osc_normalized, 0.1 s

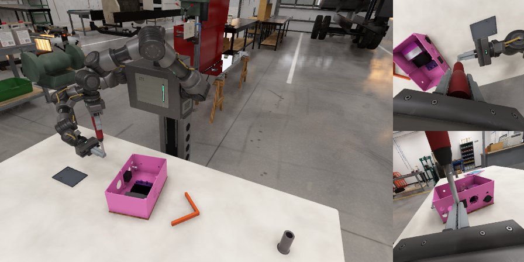R 494 -52 150, 0 99 -16, 100 0 0, 2. L 494 -42 323, 0 0 -100, -50 -87 0, 35. Base. Camera 1080 709 838, -78 -35 -53, -43 90 4

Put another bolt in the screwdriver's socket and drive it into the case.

[0.000, 0.004, 0.001, 0.000, 0.000, 0.000, 1.00, 0.000, 0.000, 0.000, 0.000, 0.000, 0.000, 0.60, 0.000, 0.000, 0.000]
